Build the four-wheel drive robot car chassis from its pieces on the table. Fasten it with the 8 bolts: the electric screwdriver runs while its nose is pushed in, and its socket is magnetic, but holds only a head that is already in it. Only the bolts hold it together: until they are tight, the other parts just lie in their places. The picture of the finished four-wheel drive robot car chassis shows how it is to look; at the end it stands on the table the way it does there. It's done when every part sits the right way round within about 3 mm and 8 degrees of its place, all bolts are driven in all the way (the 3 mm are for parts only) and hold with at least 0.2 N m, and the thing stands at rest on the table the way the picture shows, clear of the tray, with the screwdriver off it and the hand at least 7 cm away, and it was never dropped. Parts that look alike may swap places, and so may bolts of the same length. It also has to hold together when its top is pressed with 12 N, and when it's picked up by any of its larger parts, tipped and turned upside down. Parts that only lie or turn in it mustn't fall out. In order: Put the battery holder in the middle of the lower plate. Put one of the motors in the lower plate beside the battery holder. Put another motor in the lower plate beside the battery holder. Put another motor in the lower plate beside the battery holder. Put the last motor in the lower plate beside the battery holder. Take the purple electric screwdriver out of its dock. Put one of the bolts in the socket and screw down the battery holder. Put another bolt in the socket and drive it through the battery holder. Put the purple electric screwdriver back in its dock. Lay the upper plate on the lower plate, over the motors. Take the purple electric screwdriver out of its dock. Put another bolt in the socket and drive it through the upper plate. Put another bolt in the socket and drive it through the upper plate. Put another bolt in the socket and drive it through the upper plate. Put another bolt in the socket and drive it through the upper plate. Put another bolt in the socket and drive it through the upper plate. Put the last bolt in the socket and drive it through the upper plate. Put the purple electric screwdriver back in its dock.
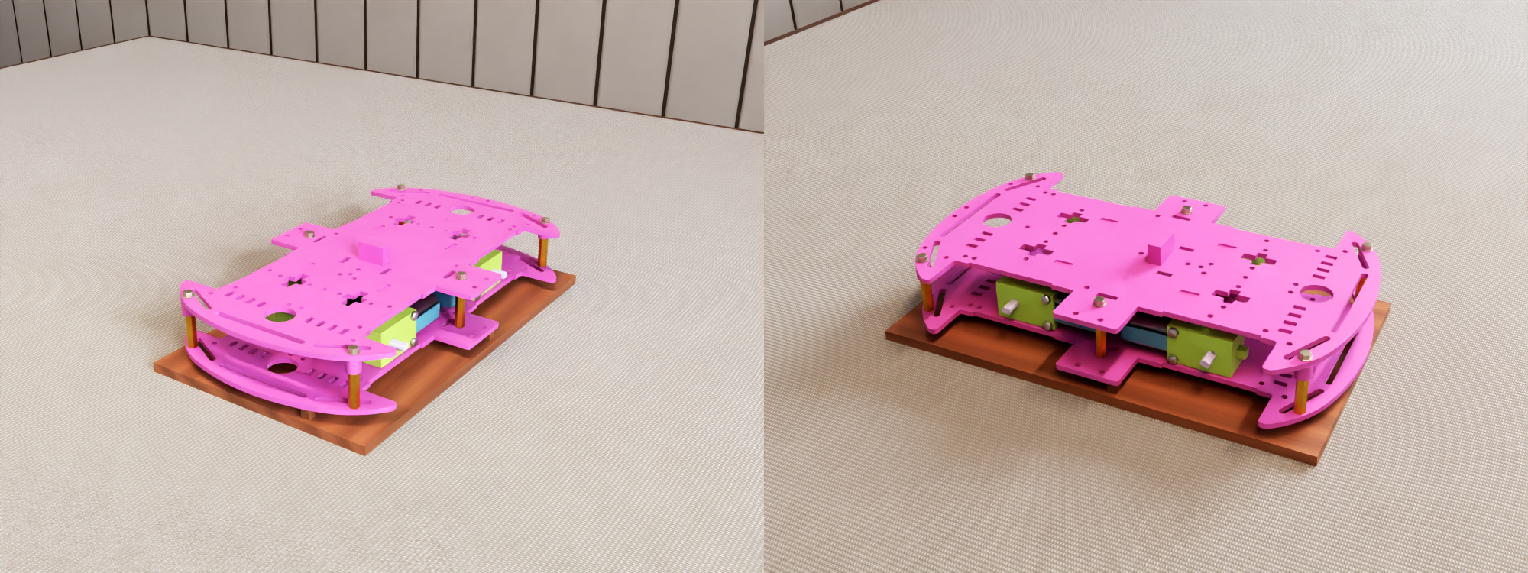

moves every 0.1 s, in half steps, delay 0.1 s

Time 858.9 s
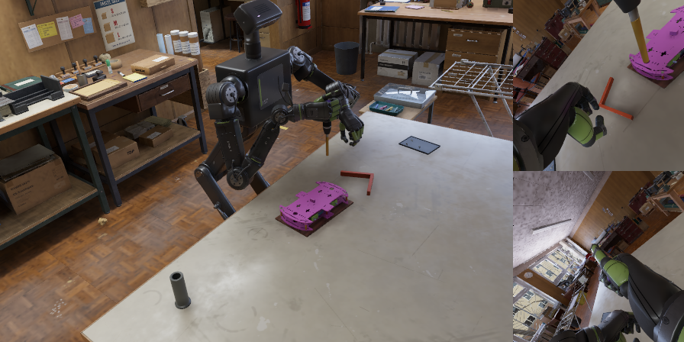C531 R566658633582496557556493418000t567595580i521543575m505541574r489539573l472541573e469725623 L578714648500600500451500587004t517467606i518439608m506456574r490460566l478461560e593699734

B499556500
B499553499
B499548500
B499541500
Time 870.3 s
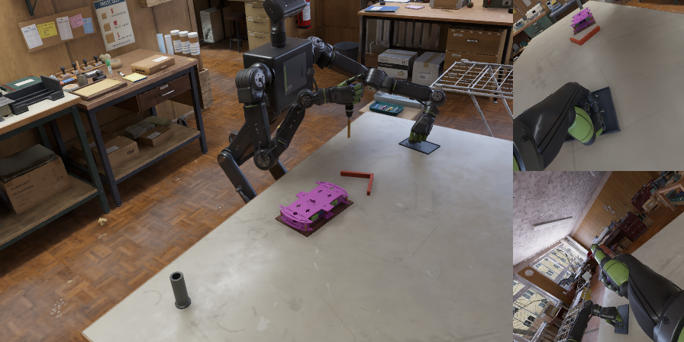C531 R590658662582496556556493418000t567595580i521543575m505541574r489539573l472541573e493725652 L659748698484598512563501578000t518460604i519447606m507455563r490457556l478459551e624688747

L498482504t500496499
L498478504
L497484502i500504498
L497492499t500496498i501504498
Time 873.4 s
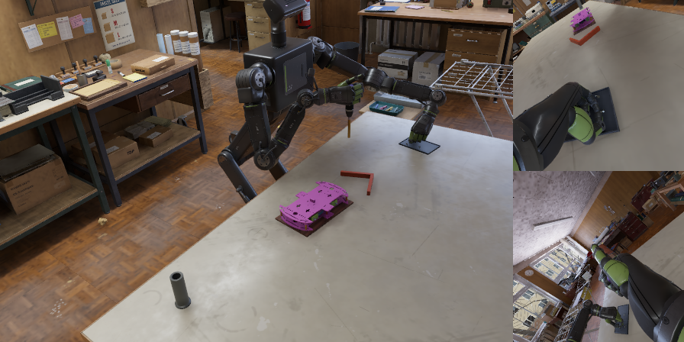C531 R591658662582496556556493418000t567595580i521543575m505541574r489539573l472541573e493725652 L659748698483598513563500578000t518460605i519447607m507455562r490457556l478459551e624688748

Lt500504500i499496500
L497500502t500507501i499493500m500500502r500501501l500501501
Lt500508502i499492501m500501506r500501502l500501504
Lt499508502i499493501m500500507r500502506l500501503
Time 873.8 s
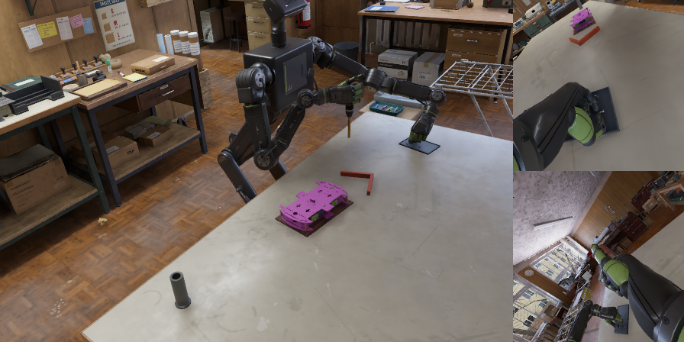C531 R591658662582496556556493418000t567595580i521543575m505541574r489539573l472541573e493725652 L658748698483598513563500578000t518462605i519444607m507455563r490457556l478459551e624688748

Lt499507502i499495501m500500506r500501504l501501506
L498500501t499506501m499500506r500503504l501501504
Lt499501500i500501500m499501505r500501505l501501505
Lt500495498i501506498m500500502r500500503l500500501
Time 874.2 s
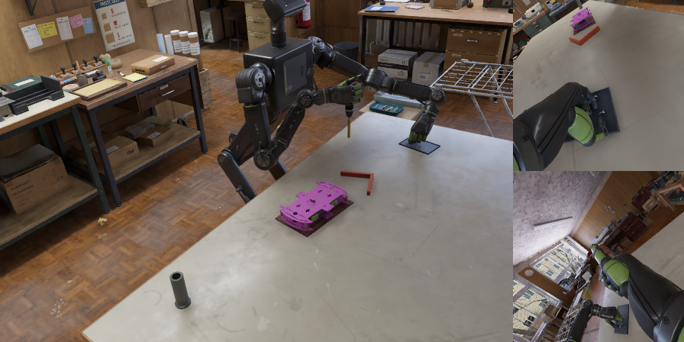C531 R590658662582496556556493418000t567595580i521543575m505541574r489539573l472541573e493725652 L658748698484598513563500578008t518469606i518436608m506456572r490460562l479461557e624688748

Lt501488496i502511495m500500497r500498500l500500498
L497498502t502484492i503515492m500500497r500500497l501500497
L496490500t499502501i499497502m500500502r500500502l501500502
L498482501t499508504m500500502r500500502l500500502
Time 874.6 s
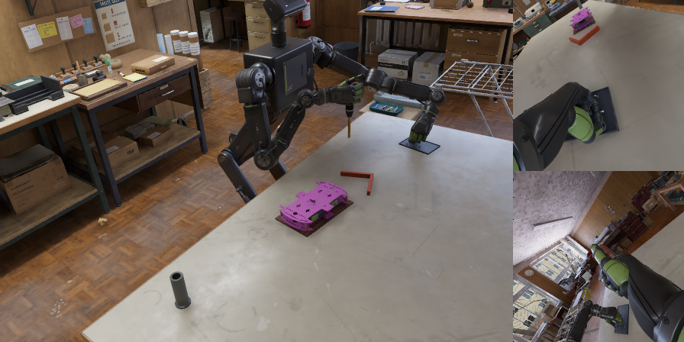C531 R591658662582496556556493418000t567595580i521543575m505541574r489539573l472541573e493725652 L658748698483598513563500578000t519459602i520447603m506457570r490460563l479461556e624688748

L500478500m500500502r500500502l500500502
L499480498m500500502r500500501l500500501
L497488499
Lm500500501
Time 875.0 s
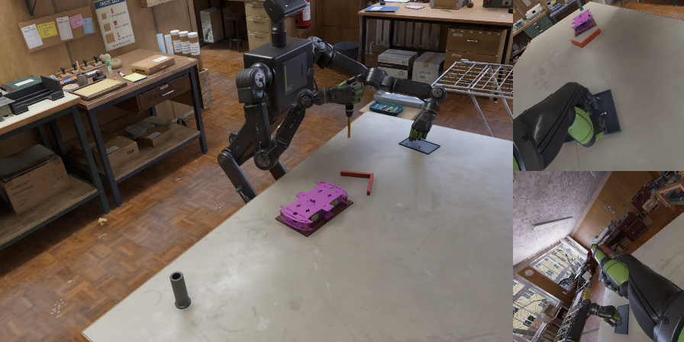C531 R591658662582496556556493418000t567595580i521543575m505541574r489539573l472541573e493725652 L659744698483598513563500578004t518467606i518439608m506457574r490460565l479461559e624688749

hold
L497496499
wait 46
L494502502500492500500
L490508506500480500500
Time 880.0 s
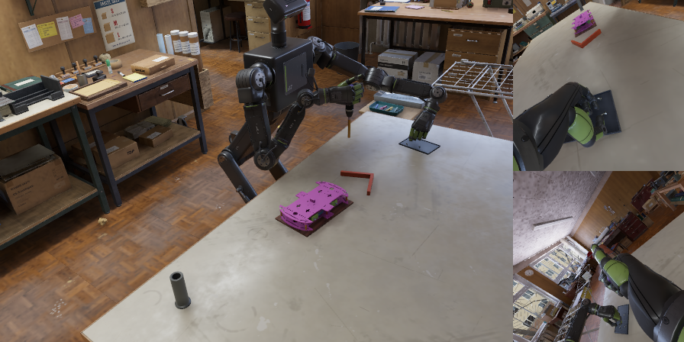C531 R591658662582496556556493418000t567595580i521543575m505541574r489539573l472541573e493725652 L659744698483598513563500578005t518467606i518439608m506457574r490460566l479461560e624688749

L493512507502474499500
L495512503499474498500
L497512499499474498500
L497512499500474500500
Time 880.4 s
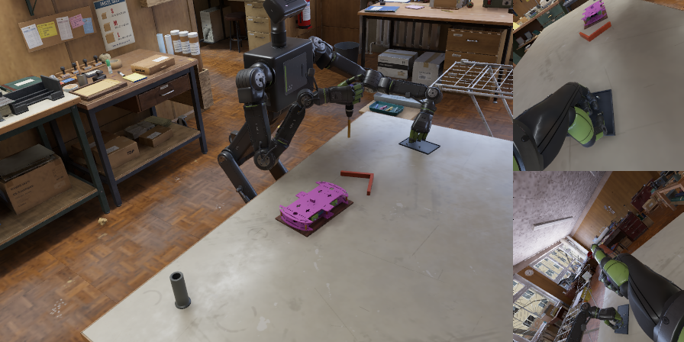C531 R591658662582496556556492418000t567595580i521543575m505541574r489539573l472541573e493725652 L658747699482598510549500587005t518467606i518439608m506457574r490460566l479461560e622693757

L498514501500484500500
L497516502500494500500
L497516502
hold
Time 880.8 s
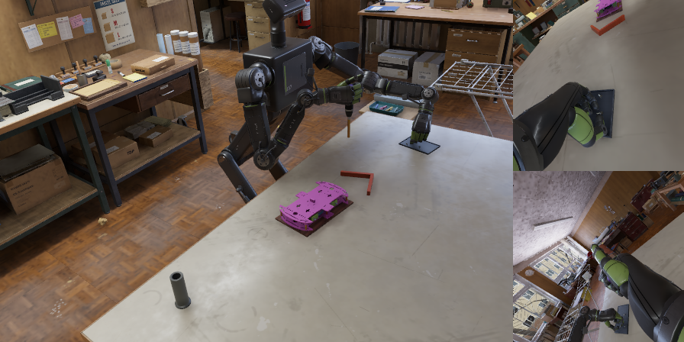C531 R590658662582496556556492418000t567595580i521543575m505541574r489539573l472541573e493725652 L658748699481598507537500593004t518467605i518439607m506457574r490460566l479461560e620695761

L497514502t499501502
L497512502i500499502
L497510502
L497508502t499501503
hold
Lt498502503i499498502
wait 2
Le488514484
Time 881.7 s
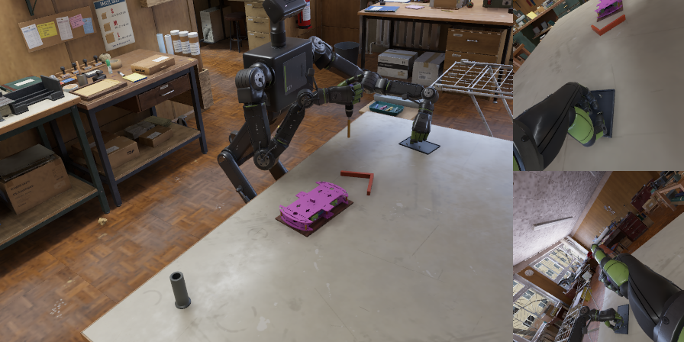C531 R590658662582496556556492418000t567595580i521543575m505541574r489539573l472541573e493725652 L658748699481598507537500593003t518466606i518439608m506457574r490460566l479461560e620695761

L496510500t499501501i500501500
Lt500498499i501503499m500500499r500500499l500500499
L496508500t500496498i501505498m500500497r500500497l500500497
Lt500494498i501506498l501500497
